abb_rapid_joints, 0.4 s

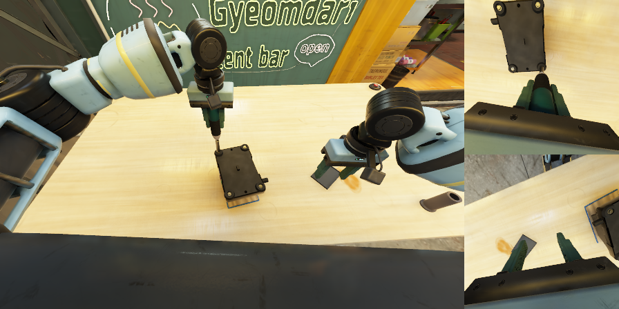R joints 84 57 -56 125 82 -106 63, 401 -267 197, 0 0 -100, 1 100 0, 60. L joints 114 19 -81 85 89 -99 66, 534 69 257, 1 0 -100, 0 100 0, 31. Torso joints 436. Base. Camera 172 3 578, 60 2 -80, 4 -100 0
T_ROB_R: MoveAbsJ [83.8,56.8,-55.8,125.4,82.3,-106.2,63.1], vmax, fine, tool0;
T_ROB_R: g_MoveTo 59.6;
T_ROB_L: MoveAbsJ [113.8,19.1,-81.1,85.1,88.8,-98.8,65.9], vmax, fine, tool0;
T_ROB_L: g_MoveTo 31.4;
Set_torso [435.6];
Set_base [0.0,0.0,0.0];

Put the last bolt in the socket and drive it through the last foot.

T_ROB_R: MoveAbsJ [83.6,56.8,-55.9,125.3,82.1,-106.1,63.0], vmax, fine, tool0;
T_ROB_L: MoveAbsJ [107.2,17.6,-71.9,85.0,81.8,-105.4,65.3], vmax, fine, tool0;
T_ROB_L: g_MoveTo 0.0;
Set_torso [436.5];
Set_base [0.0,-0.2,0.0];
